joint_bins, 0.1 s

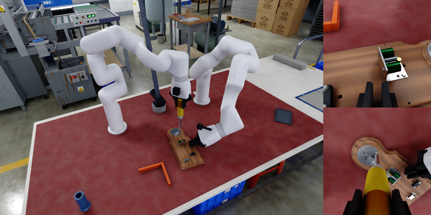R joints 22 -12 30 125 6 65 105, 307 9 242, 1 -1 -100, 83 55 0, 34. L joints -16 38 35 124 58 51 -145, 431 24 40, -30 -83 -47, -94 34 0, 10. Camera 1057 -404 858, -74 30 -60, 41 91 -6

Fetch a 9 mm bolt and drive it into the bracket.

128 128 128 128 128 128 128 59 128 128 128 128 128 128 128 29
